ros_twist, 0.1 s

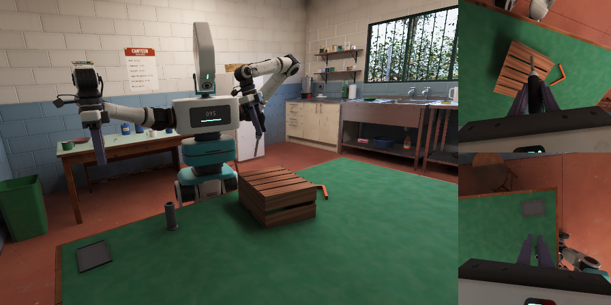R 462 -460 327, 0 0 -100, -100 0 0, 14. L 343 175 338, 15 24 -96, -60 80 10, 31. Base. Camera 1371 -314 555, -92 30 -26, 32 95 -5

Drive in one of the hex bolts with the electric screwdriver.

right_twist: {linear: {x: 0.000, y: 0.000, z: 0.000}, angular: {x: 0.00, y: 0.00, z: 0.00}}
right_gripper: {position: 0.014}
left_twist: {linear: {x: -0.040, y: 0.233, z: -0.008}, angular: {x: 0.26, y: -0.32, z: 1.05}}
left_gripper: {position: 0.000}
cmd_vel: {linear: {x: 0.000, y: 0.000}, angular: {z: 0.00}}
